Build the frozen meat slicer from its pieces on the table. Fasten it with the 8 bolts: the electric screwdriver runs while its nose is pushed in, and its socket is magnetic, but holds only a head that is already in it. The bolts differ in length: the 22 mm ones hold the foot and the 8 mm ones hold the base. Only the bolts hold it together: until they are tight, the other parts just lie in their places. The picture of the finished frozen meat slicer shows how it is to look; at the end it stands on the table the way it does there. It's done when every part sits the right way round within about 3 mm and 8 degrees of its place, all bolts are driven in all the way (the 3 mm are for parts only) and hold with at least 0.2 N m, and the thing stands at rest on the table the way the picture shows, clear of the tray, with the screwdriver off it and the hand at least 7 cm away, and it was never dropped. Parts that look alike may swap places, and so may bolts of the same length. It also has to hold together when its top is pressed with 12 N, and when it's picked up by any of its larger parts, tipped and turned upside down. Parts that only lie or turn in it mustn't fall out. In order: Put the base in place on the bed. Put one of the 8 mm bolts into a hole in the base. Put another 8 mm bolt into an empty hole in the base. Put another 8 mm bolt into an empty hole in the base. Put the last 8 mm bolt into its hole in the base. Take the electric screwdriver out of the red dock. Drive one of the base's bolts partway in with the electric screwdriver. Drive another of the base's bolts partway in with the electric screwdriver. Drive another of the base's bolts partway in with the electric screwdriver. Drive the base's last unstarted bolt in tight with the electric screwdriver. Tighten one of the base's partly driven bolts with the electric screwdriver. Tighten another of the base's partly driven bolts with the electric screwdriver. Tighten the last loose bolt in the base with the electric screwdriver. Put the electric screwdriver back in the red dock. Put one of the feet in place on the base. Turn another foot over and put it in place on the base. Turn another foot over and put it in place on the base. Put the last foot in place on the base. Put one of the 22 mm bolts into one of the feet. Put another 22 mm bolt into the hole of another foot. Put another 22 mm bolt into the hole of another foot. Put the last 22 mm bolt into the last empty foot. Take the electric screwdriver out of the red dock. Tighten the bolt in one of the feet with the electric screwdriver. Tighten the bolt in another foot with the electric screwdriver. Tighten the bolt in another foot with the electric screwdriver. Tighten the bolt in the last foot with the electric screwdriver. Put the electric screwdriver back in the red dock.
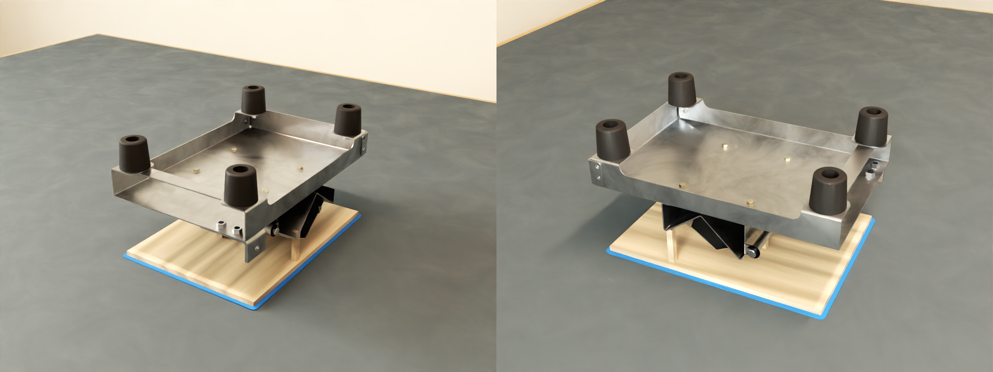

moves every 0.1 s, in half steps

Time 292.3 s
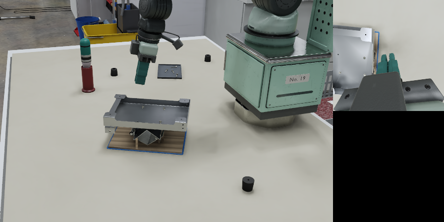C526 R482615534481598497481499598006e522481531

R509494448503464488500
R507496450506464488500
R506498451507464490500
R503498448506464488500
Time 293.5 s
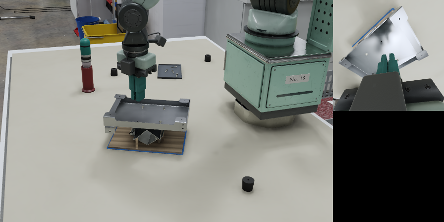C526 R483614501503600507416499555006e533492497

R492516456508470494500
R495528466505476496500
R497542480503484498500
R498546491
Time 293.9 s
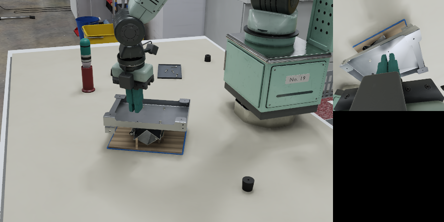C526 R481619494505599513408500539006e532500492

R498538497
R500524500
hold
R500502500
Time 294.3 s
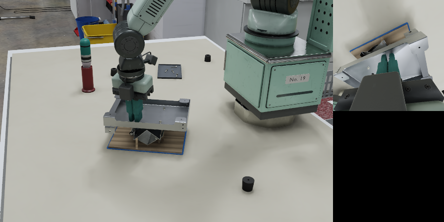C526 R481625493505599513408500539006e529503491

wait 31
R500502500
hold
R500502500
R500502500
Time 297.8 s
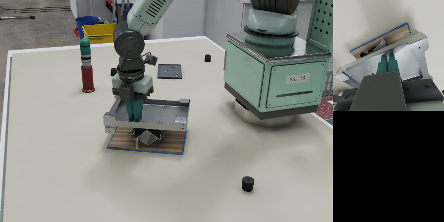C526 R481625493505599513408500539006e529503491

hold
R500502500
hold
R500502500
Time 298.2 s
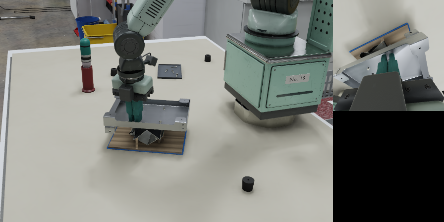C526 R481626493505599513408500539006e529504491

R500504500
hold
hold
R498502501
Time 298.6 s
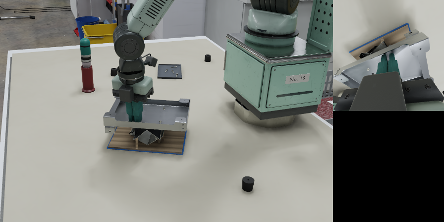C526 R481626493505599513408500539006e529504490

hold
R500502500
R500502500
hold
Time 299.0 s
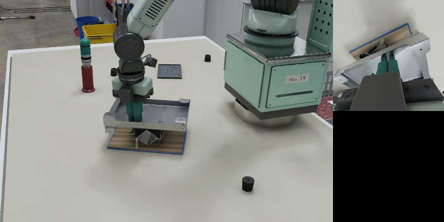C526 R481627493505599513408500539006e529504490

R500502500
hold
hold
hold
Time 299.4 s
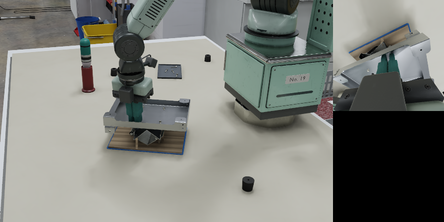C526 R481627493505599513408500539006e529505490

Re464480549
R500500500500500500514
R500500500500500500503
R502500499500500500504
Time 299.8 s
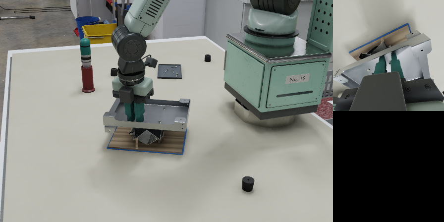C526 R481627493505599513408499539009e524502496

hold
hold
hold
hold
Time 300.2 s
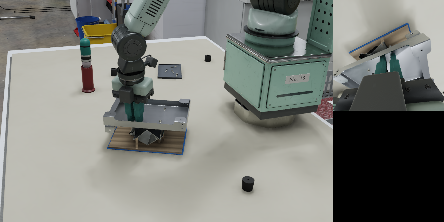C526 R481627493505599513408499539012e524502496

hold
hold
hold
hold
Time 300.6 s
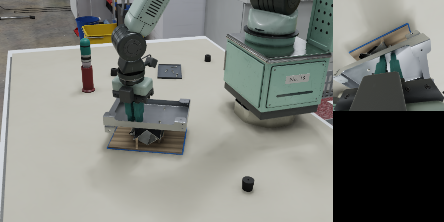C526 R481627493505599513408499539012e524502496

hold
hold
hold
hold
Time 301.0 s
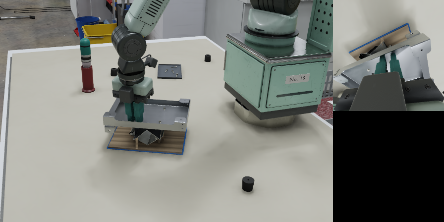C526 R481627493505599513408499539012e524502496

hold
hold
hold
hold
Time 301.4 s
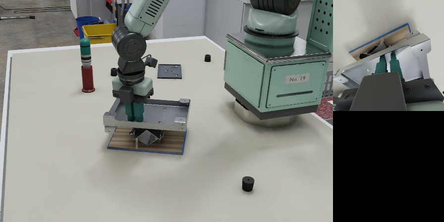C526 R481627493505599513408499539012e524502496

hold
hold
hold
hold
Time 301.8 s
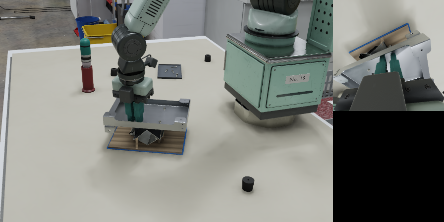C526 R481627493505599513408499539012e524502496

hold
hold
hold
hold
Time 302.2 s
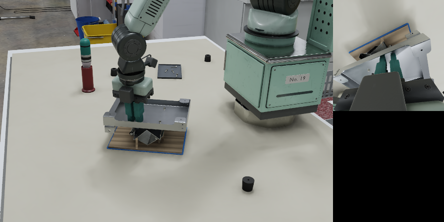C526 R481627493505599513408499539012e524502496

hold
hold
hold
hold
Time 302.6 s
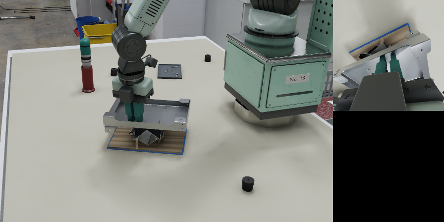C526 R481627493505599513408499539012e524502496

hold
hold
hold
hold
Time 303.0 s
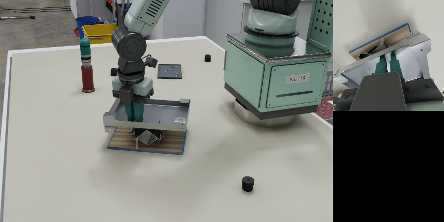C526 R481627493505599513408499539012e524502496

hold
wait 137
R500488500
R498468501500500500508
R490456517500502500500
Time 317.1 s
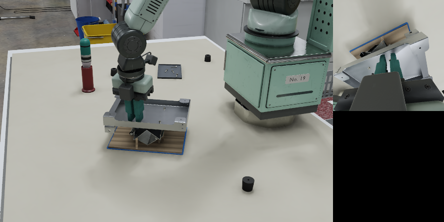C526 R481624493505599513408499539012e525500497

R480452537499508498516
R470456557497512500500
R464460569497516502508
R460464577497516502500
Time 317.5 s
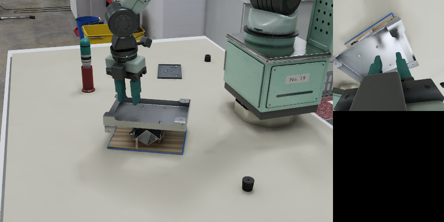C526 R476615504505599511411500546036e524493506

R457464582497518502509
R457466580498518501500
R459468578498516501508
R458468581497516502500e484492542
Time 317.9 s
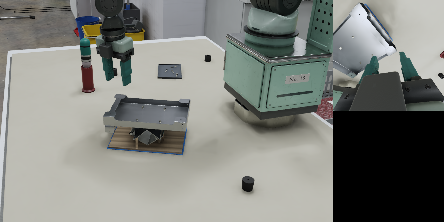C526 R467607521505600508418500557053e520490517

R457468582497518502508
R457470580497518502500
R457470582497518502509
R458470581497518502500
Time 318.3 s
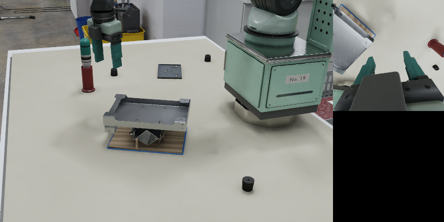C526 R458601539505600505426500567070e516489526

R458470581498518504500
R457470582500518503500
R457470582500518503500
R457470582497518502500
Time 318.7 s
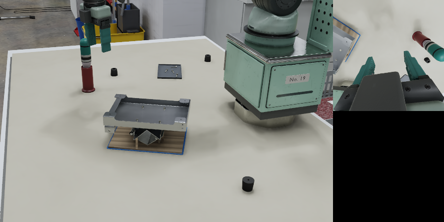C526 R449594556503600503435499576070e512490536

R457472582497518502500
R458474581498516504500e477522540
R458476581498516504500
R460480577498516504500
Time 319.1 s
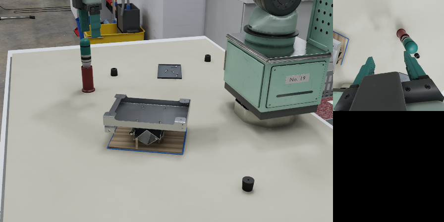C526 R440588574501600501445500584070e507495545

R462486573500516503500
R471504554500512503500
R481524534500508503500
R489534518
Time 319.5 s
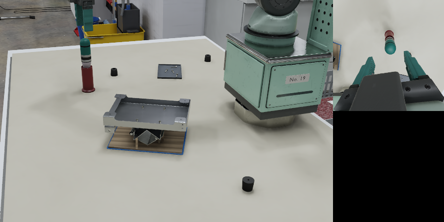C526 R434589586500600500453500588070e503501553

R495530506
R500520500500500500500
hold
hold
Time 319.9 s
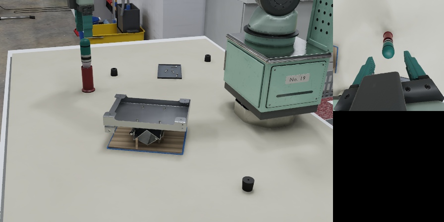C526 R433593587499600500454499589070e502503554

R500500500
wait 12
R500506500500500503490
R500522500499500506500
R500538500499500508500
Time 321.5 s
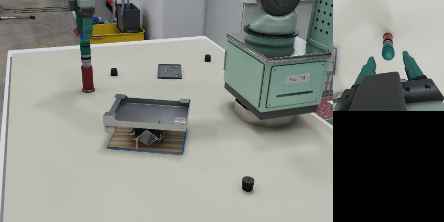C526 R433596587497600500454499589060e502503554

R499552498500500507500
R497558500
R497554500
R497544500
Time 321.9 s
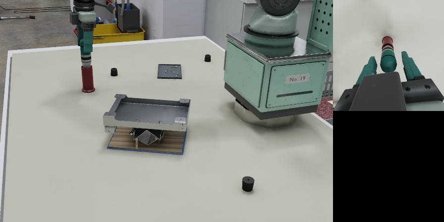C526 R432607587494600500454497589060e499507555

R499532498498500501500
R498522501
hold
hold
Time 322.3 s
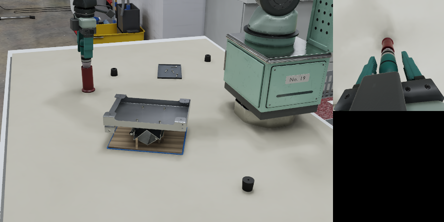C526 R432611587494600500454498589060e498510556

R499500498500500500460
R500500500500500500460
R500500500500500500460
R500498500500500500460
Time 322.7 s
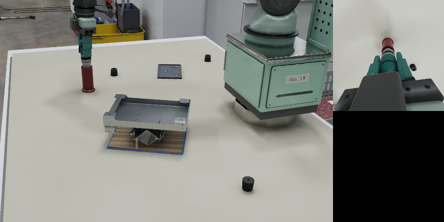C526 R432611586494600499454498589036e498510556

R500500500500500500463
hold
hold
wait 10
R500494503
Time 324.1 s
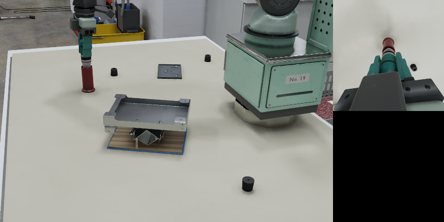C526 R432611586494600499454499589035e498510556

R500478503
R502454503e512476486
R503430500
R504416499
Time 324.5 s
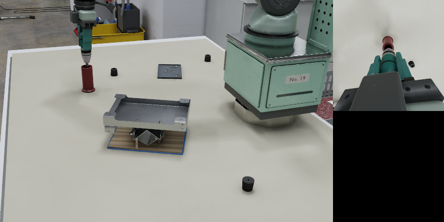C526 R433603587494600499454498589035e500505554

R507406500
R511404492
R518414471
R530432447502500499500
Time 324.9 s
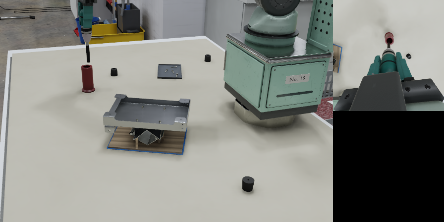C526 R435584584494600499454498589035e507495552

R542458426
R548480414500500497500
R547494410
R547496410
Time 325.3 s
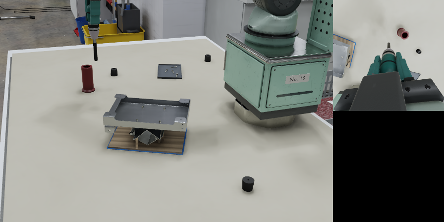C526 R445578567495600500454497589035e517484542

R547498410500500497500e540472450
R548498411
R549498408
R548498411499500498500
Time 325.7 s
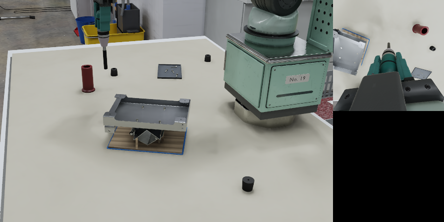C526 R455578547495600500454498589035e526478532

R549500408
R549502406500500497500
R548502407500500497500
R549502408e536492461
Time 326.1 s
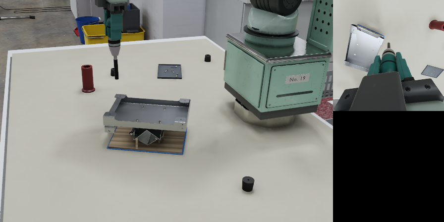C526 R465579528497600500454498589035e534475525

R550504410499500498500
R547506412
R545506414500500497500
R541504424500500497500
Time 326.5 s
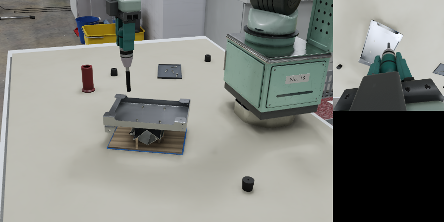C526 R475580509498600500454499589035e542474518

R535504436
R526504448
R520504460499500498500
R514504472
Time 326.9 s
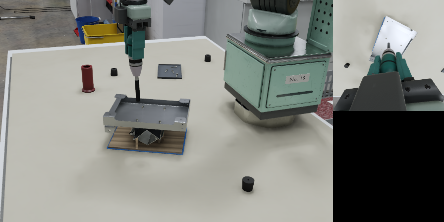C526 R481582498499600500454500589035e545474514

R508502484
hold
hold
hold
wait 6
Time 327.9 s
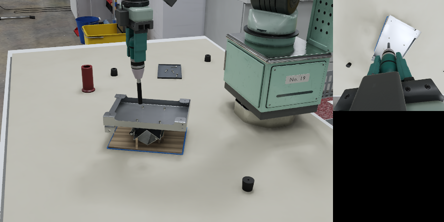C526 R482582496499600500454500589035e545474513

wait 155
R501498504
R502502519496502501500
R502506536490506503500
R506510551482508503500
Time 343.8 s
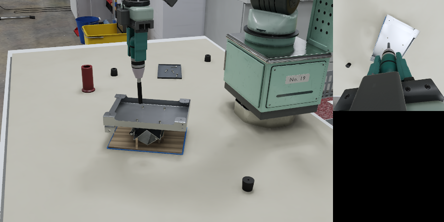C526 R483583499498600496456503590035e545473516

R508516564479510506500
R511520574476512505500
R514522579475512506500
R512522576476512505500
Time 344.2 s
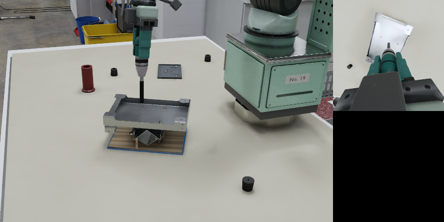C526 R485588514493598479463517591035e542469530

R510520567479512506500
R510520553484508505500e482500546
R510518543486506505500
R505520526491504502500
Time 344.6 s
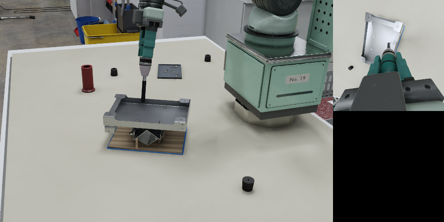C526 R487592526487594468468527591035e539469541

R501518512496502501500
R500510503
hold
hold
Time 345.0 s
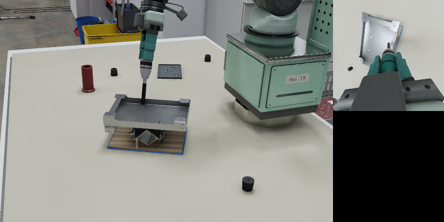C526 R487595528487593466469529591035e536470543

hold
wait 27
R500498500498500501500
hold
R500500497
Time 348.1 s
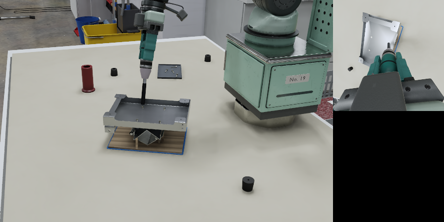C526 R487595528486593466469529590035e536470543

hold
R500500497
R500498497
hold
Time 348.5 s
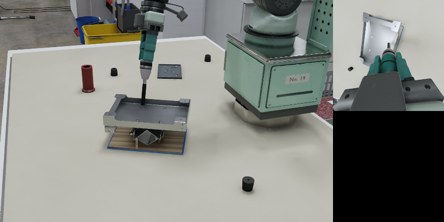C526 R487595527487593466469529590035e536470543

R499500498
R500500500
hold
hold
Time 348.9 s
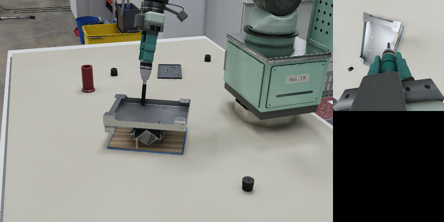C526 R487595527486593466469529590035e536470543

R500498500e500500510
hold
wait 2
R500500500
R500504500
